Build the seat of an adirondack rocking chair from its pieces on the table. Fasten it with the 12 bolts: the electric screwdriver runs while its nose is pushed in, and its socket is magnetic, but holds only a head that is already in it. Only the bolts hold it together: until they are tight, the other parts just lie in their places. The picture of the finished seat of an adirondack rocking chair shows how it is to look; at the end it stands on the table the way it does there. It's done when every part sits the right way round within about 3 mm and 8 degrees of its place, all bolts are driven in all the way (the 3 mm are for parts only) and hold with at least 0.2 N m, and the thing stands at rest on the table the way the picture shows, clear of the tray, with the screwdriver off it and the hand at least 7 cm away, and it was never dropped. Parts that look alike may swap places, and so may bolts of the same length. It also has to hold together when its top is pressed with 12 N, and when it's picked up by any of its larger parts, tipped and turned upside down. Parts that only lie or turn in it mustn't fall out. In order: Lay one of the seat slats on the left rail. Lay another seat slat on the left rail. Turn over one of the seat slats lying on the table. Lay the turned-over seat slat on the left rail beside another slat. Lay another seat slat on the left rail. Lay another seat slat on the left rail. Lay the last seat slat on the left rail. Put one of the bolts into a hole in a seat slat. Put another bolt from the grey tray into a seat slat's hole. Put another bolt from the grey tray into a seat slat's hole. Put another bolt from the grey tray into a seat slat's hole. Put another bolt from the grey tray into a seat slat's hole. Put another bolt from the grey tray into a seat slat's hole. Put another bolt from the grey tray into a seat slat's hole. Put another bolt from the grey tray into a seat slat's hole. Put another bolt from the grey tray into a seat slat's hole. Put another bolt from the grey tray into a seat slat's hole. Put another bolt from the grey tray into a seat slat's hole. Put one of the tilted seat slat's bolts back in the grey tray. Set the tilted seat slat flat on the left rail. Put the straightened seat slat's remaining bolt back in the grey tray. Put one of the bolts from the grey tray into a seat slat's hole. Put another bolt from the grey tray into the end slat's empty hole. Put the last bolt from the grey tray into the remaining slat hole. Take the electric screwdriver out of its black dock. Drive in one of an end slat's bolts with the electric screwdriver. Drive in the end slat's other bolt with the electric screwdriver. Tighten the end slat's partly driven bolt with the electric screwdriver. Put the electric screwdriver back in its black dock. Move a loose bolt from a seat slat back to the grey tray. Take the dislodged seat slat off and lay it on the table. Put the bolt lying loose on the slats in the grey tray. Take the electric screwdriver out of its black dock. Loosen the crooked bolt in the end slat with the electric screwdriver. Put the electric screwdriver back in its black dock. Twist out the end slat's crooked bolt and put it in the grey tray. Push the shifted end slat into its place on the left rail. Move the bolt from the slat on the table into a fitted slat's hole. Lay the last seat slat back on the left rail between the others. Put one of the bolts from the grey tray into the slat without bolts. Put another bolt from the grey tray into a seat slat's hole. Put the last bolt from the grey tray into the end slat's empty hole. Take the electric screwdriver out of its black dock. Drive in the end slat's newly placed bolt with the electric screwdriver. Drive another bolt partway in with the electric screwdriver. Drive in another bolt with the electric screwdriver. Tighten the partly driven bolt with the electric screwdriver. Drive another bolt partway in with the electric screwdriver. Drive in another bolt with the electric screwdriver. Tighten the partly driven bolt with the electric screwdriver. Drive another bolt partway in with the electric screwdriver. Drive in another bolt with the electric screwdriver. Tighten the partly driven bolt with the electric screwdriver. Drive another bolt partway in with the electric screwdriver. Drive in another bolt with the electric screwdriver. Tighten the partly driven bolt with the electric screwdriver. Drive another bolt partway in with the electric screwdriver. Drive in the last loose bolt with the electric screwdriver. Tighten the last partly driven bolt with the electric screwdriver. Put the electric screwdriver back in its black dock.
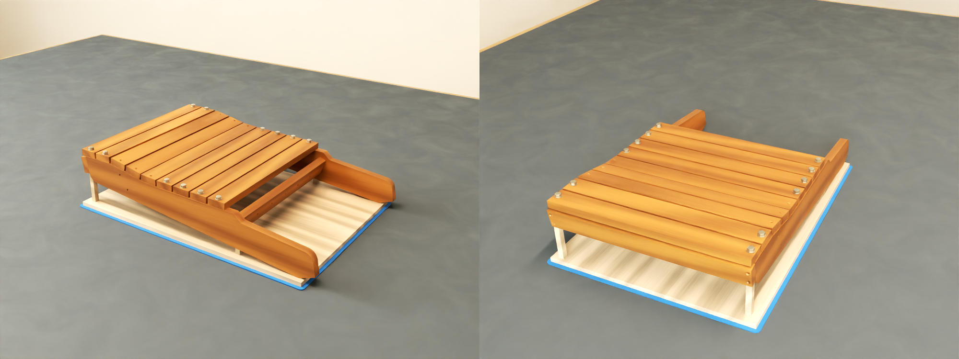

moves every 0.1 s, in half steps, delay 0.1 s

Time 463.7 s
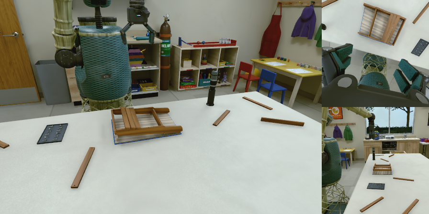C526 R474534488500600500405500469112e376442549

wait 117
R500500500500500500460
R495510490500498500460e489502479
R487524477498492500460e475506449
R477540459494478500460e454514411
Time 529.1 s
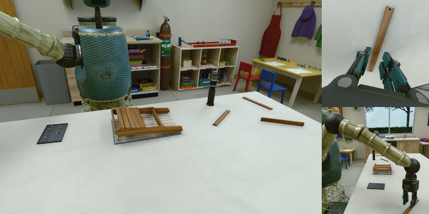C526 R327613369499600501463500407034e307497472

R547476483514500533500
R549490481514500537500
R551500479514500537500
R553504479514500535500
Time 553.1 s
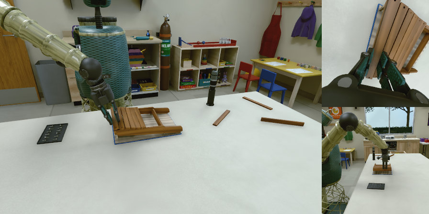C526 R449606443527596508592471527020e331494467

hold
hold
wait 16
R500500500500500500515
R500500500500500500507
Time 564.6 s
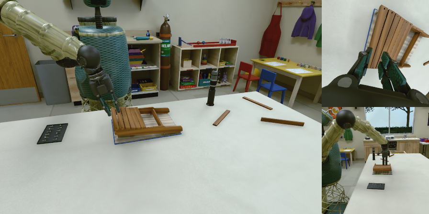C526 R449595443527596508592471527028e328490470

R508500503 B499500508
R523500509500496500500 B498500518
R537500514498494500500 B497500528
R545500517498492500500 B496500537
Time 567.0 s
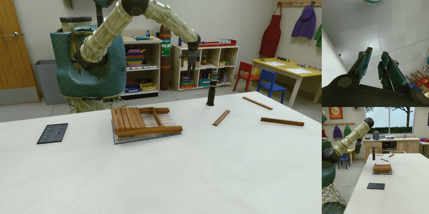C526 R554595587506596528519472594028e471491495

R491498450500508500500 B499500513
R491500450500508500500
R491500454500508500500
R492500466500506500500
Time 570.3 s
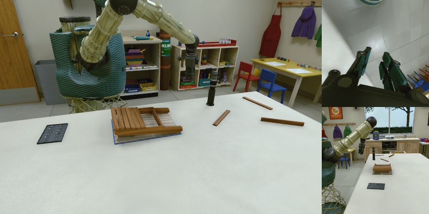C526 R548595566507596526536473589034e459489482

R480500399495550514500
R482500401495550514500
R486500399493550512500
R492500398493550512500e463486490
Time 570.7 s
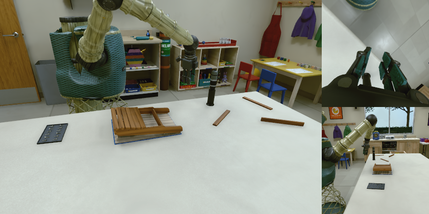C526 R544595547506597522564479574034e448485477

R502498400493550512500
R510498401493550512500
R522500402493550510500
R536500408493550508500
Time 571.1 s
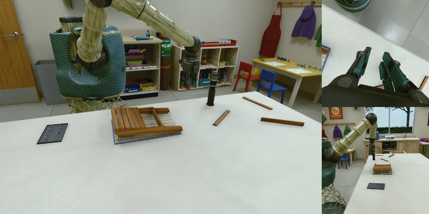C526 R543595523503599516590490542034e441483476

R549502411493550508500
R559502416493550508500
R570502426492552506500
R574502433492550506500
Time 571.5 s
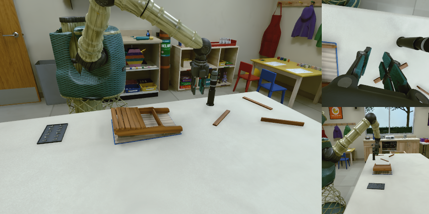C526 R551595505502599512599497511034e446482479

R578504437490550505500
R580510439490550505500
R573528443490550505500
R565550450492550502500
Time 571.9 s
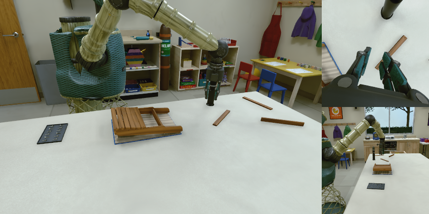C526 R567596490500600506596501473034e461486488

R546572465492540500500e561546518
R527580480494528500500
R511568491496514498500
R504550500
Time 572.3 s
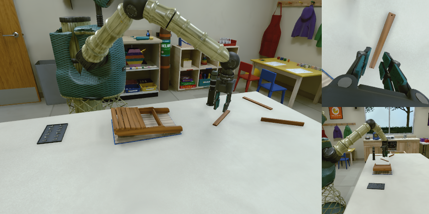C526 R579610480498600501582502442034e474495492

R502524502
R500508502
hold
hold
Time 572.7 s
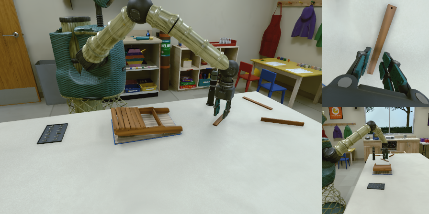C526 R580617480499600500581501441034e477498492

hold
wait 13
R500500500500502500500
R500508498
R500518496
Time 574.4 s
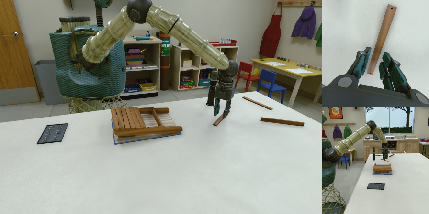C526 R580617480499600500581500441034e477498492

R500522498
R500520500
R500514500
R500508500
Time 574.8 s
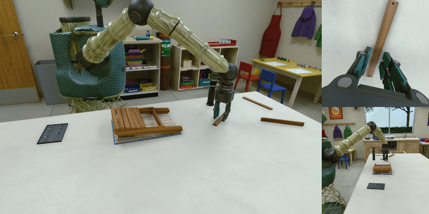C526 R580621479499600500580500440034e478500492

R500504500
hold
R500500502500500500483
hold
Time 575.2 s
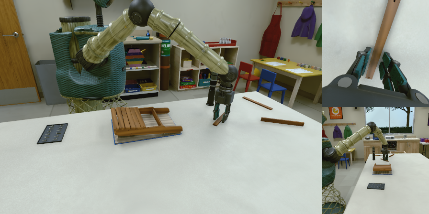C526 R580623479499600500580500440034e479501492

hold
hold
hold
R500498500500500500495
R500498500500500500504
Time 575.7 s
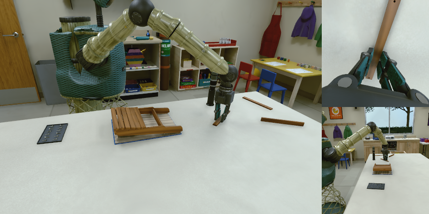C526 R580623479499600500580501440021e479501492

hold
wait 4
R500494502
R500478500
R494460500
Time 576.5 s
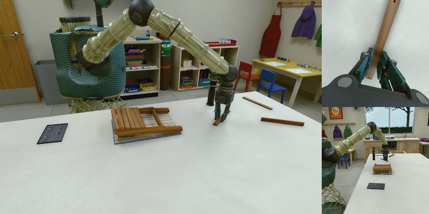C526 R580622479499600500580501440020e479501492

R476444495500496502500
R453440491500490504500
R431450482498482506500
R412468475498474508500
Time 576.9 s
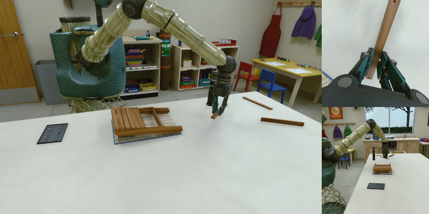C526 R575612478499600500582501443020e472494491

R404480474499470510500
R402484474499470510500
R402484474499472512500
R402482476501472512500
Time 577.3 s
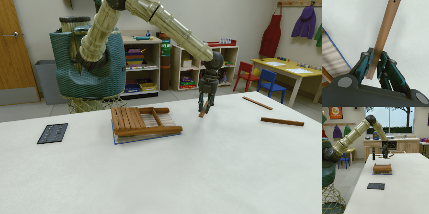C526 R553606472493600497593506464020e457486484

R402484474501470512500e426482463
R400486472501470512500
R400488472501472512500
R402486476503472512500
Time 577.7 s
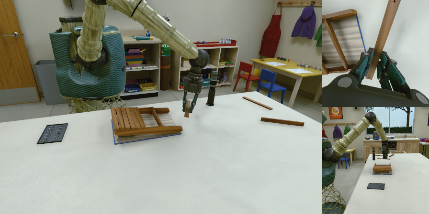C526 R531603466486599496598513484020e441481477

R400484476503470512500
R398484476503470514500
R400486476503472514500e420496475
R402486474503472514500
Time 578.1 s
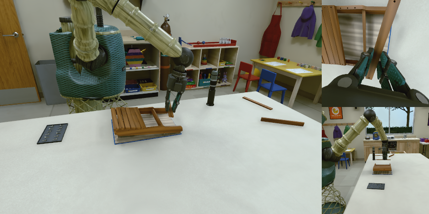C526 R513600462480598494598520504020e423478471

R402488474503472512500
R406496478505476512500
R425516483503484510500
R451536485500492506500e477514483
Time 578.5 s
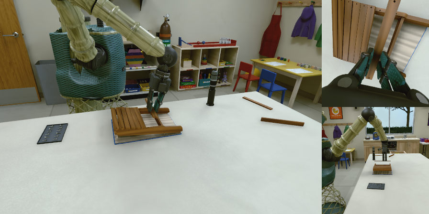C526 R490599456474596492593527525020e406478467

R477542491
R492534498
R500518502
hold
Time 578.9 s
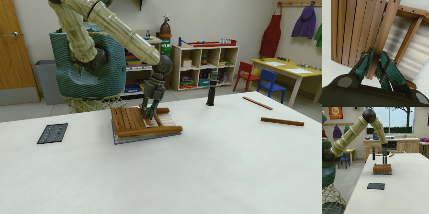C526 R485607454472596492592529527020e404480464

hold
hold
hold
hold
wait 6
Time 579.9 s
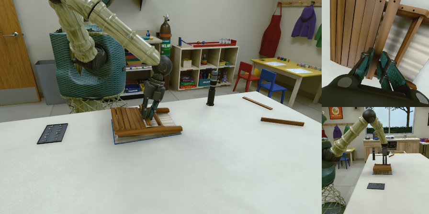C526 R485607454472596492592529527020e404481464

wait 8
R498504502
R494510502
R494510500
hold
R500500500
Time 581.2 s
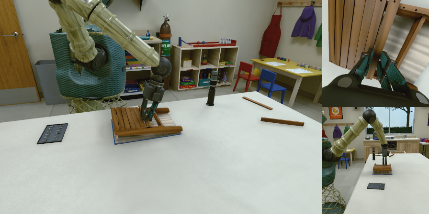C526 R485609454472596492592529527020e404481464

R500500502
hold
hold
hold
hold
hold
hold
hold
hold
R500500500
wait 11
R500498502500500500514
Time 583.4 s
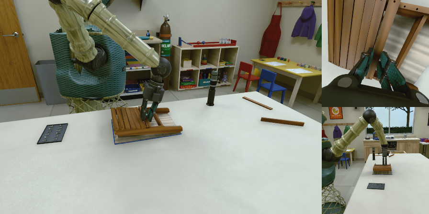C526 R485609454472596492592529527020e405481464

R500498502500500500507
hold
R500500500
hold
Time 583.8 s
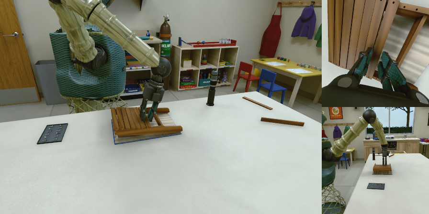C526 R485609454472596492592529527028e405481464

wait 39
R498496502
R498490502
R500484502e500488496
R500476500e504478494
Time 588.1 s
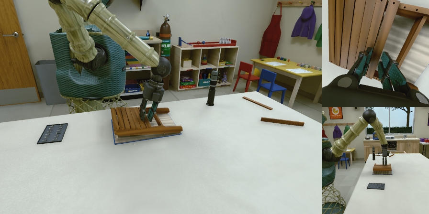C526 R484608454472596492592529527028e404481464

R500470500e504468496
R500464502e502464500
R500454502e502456500
R500448502e500450500
